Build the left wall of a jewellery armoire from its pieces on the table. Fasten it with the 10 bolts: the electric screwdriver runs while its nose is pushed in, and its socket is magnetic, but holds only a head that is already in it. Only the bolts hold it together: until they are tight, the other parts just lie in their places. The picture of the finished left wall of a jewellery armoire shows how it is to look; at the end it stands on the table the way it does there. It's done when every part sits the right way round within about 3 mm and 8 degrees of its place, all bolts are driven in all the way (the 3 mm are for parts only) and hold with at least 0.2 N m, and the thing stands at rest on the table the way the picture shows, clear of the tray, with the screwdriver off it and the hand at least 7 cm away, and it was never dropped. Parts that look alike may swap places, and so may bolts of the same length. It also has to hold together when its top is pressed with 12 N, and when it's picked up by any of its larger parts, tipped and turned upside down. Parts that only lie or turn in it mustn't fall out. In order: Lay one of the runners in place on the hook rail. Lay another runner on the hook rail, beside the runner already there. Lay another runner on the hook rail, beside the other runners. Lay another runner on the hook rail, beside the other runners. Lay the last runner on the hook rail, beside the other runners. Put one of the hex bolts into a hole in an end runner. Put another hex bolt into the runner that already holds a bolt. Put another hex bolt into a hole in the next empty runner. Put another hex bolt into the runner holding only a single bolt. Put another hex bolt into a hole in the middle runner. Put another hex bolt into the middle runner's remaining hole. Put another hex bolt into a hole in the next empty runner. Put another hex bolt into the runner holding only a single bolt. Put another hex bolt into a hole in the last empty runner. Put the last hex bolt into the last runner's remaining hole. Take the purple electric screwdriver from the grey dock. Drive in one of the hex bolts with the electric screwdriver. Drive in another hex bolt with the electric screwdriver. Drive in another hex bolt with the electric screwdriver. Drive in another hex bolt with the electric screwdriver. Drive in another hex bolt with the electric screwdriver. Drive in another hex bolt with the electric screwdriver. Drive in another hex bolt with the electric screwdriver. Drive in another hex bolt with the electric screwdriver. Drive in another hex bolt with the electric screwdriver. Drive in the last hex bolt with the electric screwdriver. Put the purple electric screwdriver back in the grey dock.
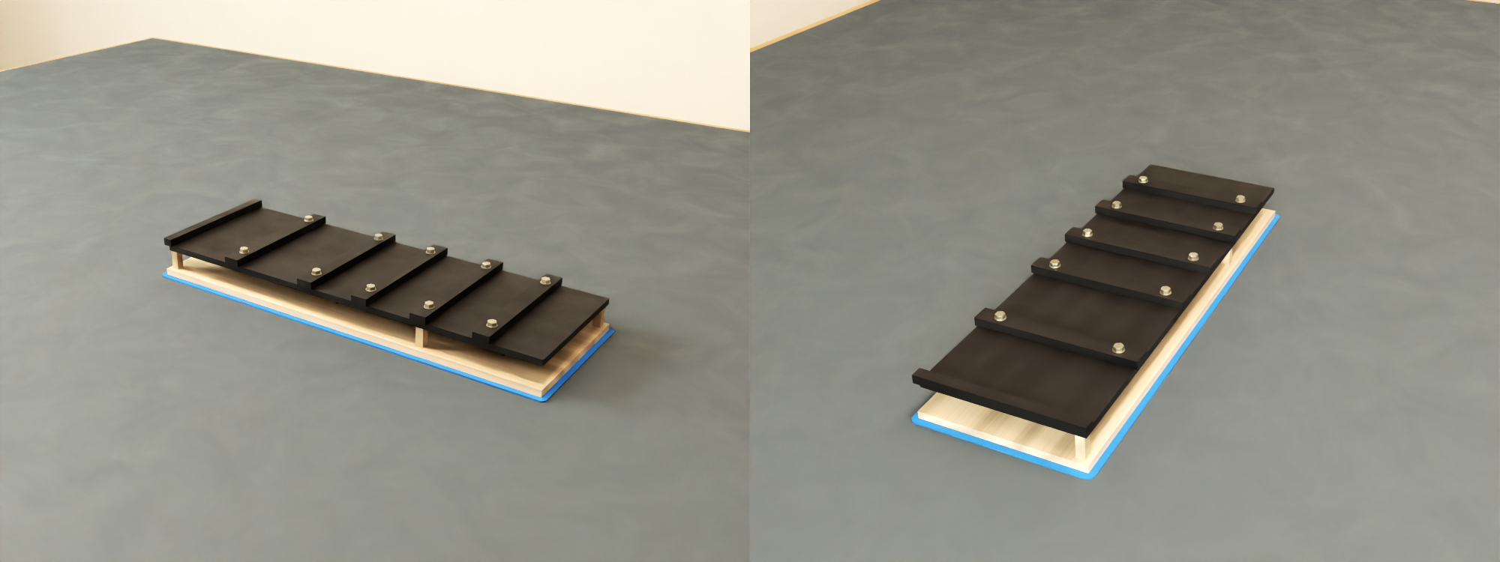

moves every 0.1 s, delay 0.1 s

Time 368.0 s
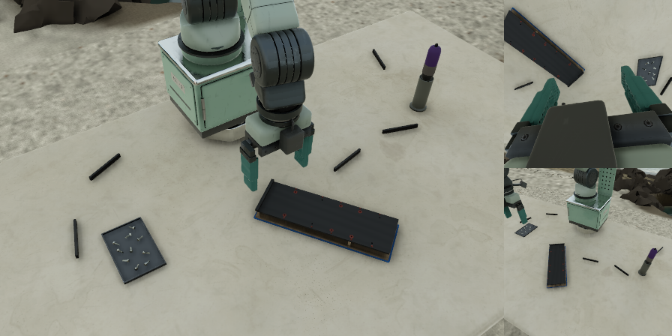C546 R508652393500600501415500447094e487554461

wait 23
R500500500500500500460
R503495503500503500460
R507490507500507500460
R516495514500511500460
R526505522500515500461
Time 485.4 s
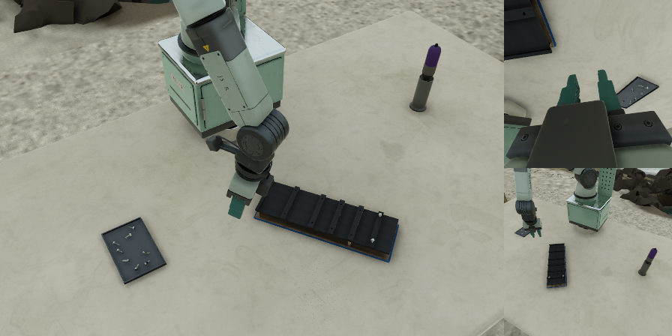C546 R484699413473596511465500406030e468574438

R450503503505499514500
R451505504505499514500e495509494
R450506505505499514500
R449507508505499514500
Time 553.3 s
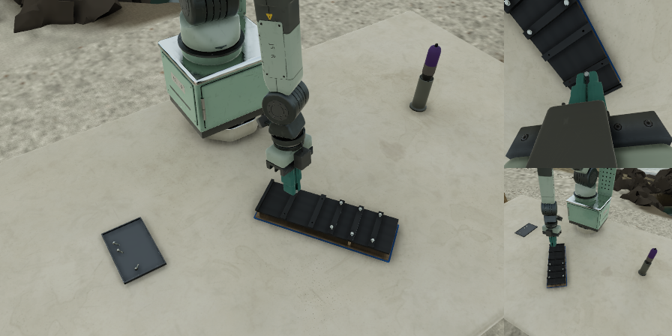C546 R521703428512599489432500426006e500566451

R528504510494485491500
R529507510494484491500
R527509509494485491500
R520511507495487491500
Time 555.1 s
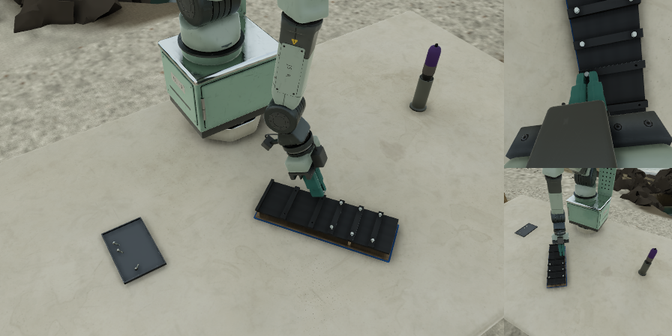C546 R536713434537592484461500408006e518578450

R500505500
R500504500
R500503500
R500502500
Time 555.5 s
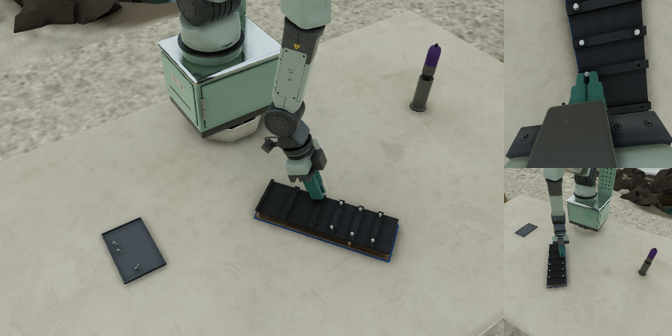C546 R536715434537592484461500408006e519580450

R500501499
R500502500
R501502500
R501502500
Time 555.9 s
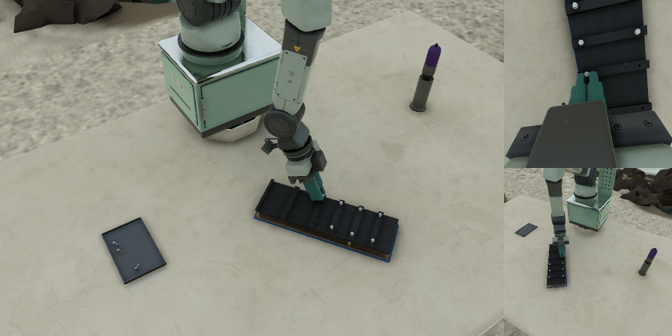C546 R536716434537592484461500408006e520581449

hold
R500501500
hold
hold
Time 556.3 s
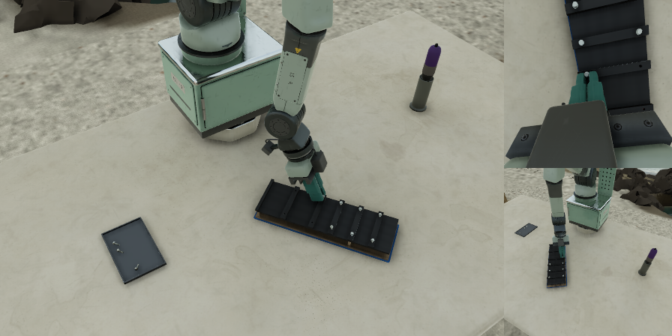C546 R536716434537592484461500408006e520581449

hold
hold
hold
hold
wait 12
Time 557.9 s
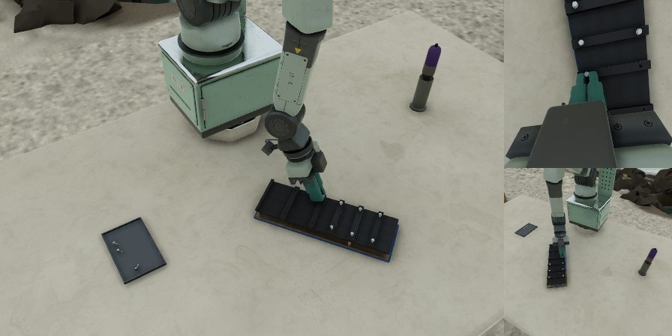C546 R536716434537592484461500408006e520581449

hold
hold
hold
hold
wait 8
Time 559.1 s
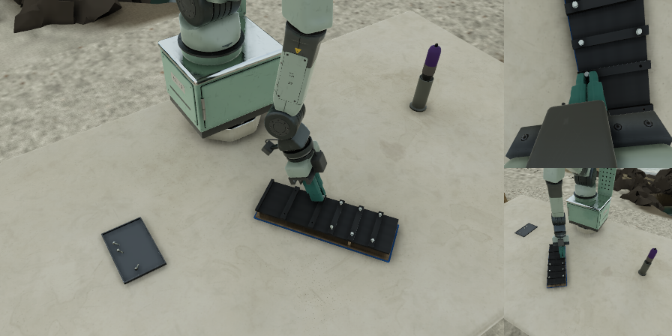C546 R536716434537592484461500408006e520581449

hold
R500500500500500500514
R500500500500500500508
hold
hold
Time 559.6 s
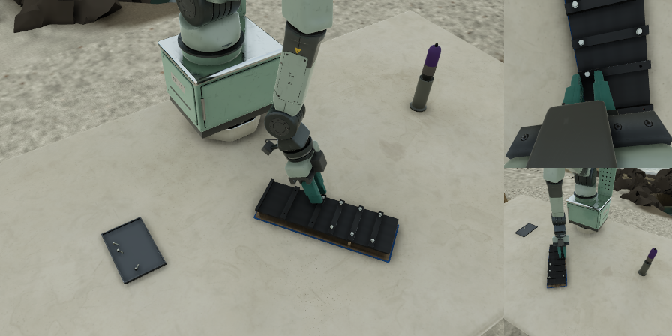C546 R536716434537592484461500408014e520581449

hold
R500498500
R499494500
R497487500
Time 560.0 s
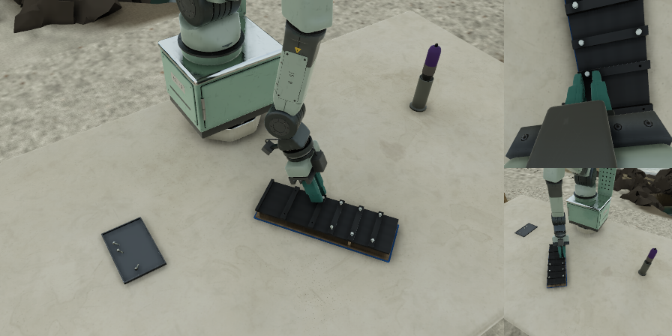C546 R536716434537592484461500408014e520581449

R491482498501501501516
R481479493502504503500
R472480488503507505500
R466484486504510508500
